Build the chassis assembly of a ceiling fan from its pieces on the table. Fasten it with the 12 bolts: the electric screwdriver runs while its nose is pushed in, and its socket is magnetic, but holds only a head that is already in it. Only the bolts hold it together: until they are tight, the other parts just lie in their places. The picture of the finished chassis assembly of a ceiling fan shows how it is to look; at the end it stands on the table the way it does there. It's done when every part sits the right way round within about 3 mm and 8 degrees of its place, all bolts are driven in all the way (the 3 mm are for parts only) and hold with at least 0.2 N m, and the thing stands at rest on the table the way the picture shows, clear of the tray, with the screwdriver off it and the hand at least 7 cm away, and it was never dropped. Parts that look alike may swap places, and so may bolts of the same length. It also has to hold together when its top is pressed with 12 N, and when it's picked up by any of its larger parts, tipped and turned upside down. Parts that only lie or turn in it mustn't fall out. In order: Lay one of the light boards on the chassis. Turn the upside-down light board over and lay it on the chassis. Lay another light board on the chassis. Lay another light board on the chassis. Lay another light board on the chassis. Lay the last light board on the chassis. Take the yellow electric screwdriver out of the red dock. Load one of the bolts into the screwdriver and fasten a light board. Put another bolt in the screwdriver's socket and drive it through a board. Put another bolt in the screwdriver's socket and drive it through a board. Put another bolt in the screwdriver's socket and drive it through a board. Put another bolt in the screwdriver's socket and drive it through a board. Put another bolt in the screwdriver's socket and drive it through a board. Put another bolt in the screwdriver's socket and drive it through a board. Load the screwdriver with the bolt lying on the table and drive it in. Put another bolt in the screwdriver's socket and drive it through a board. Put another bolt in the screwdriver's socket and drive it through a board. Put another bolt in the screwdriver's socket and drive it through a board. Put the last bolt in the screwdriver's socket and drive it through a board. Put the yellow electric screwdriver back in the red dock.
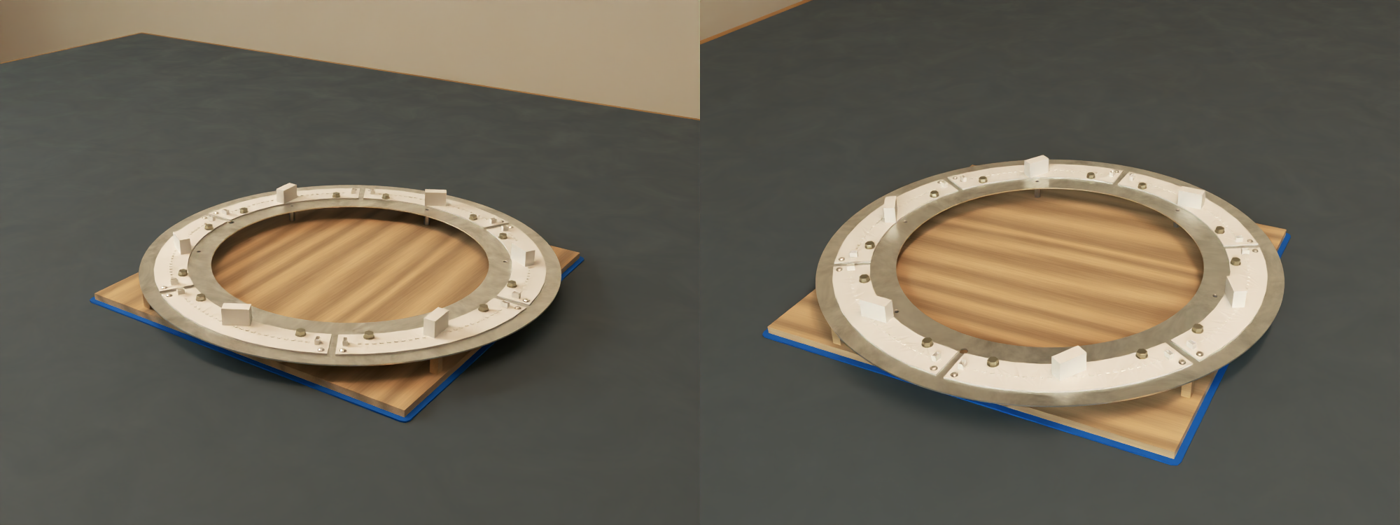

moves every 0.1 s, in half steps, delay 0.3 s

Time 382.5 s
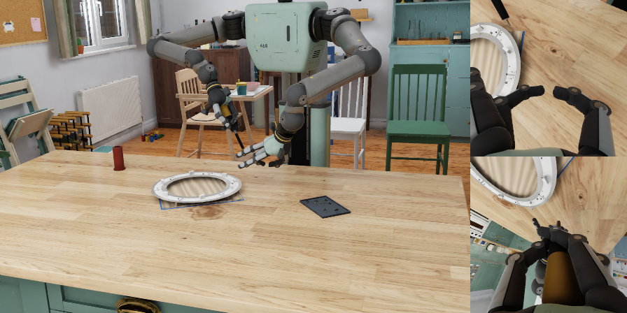C516 R489607710531574440561533572021t500497643i523492641m500536647r477491641e418541810 L525638680468583546595530511012t500516628i523398629m500486631r477400632e607547684

R443510490510486527500 L550500440454596517500
R445510490510488525500 L549500444458594512500
R446510493512486526500 L552502443459598508500
R446510493514486526500r500499499 L552502443464600503500e484464496
